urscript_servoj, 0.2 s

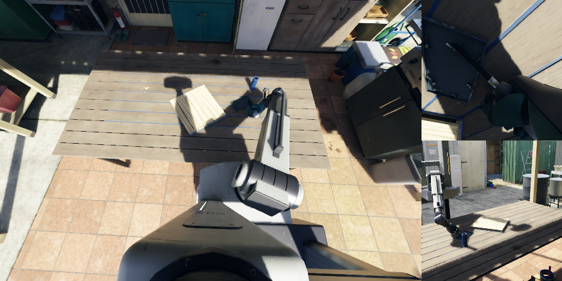R joints 22 67 159 33 -100 60, 557 -47 43, -16 97 -15, -17 -18 -97, 0, tips 35 66 102, 18 32 74, 5 29 74, -8 26 68, -19 28 69. Torso joints 690. Base. Camera 10 172 884, 36 1 -93, 3 -100 0
servoj([0.3892, 1.1752, 0.159, 0.5700, -1.7392, 1.0556])
rq_move(255)
set_thumb([0.035, 0.066, 0.102])
set_index([0.018, 0.032, 0.074])
set_middle([0.005, 0.029, 0.074])
set_ring([-0.008, 0.026, 0.068])
set_little([-0.019, 0.028, 0.069])
set_torso([0.690])
set_base([0.000, 0.000, 0.0000])

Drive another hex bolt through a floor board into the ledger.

servoj([0.3840, 1.1745, 0.156, 0.5685, -1.7331, 1.0592])
set_thumb([0.034, 0.068, 0.100])
set_index([0.020, 0.032, 0.074])
set_ring([-0.009, 0.029, 0.052])
set_little([-0.018, 0.027, 0.048])
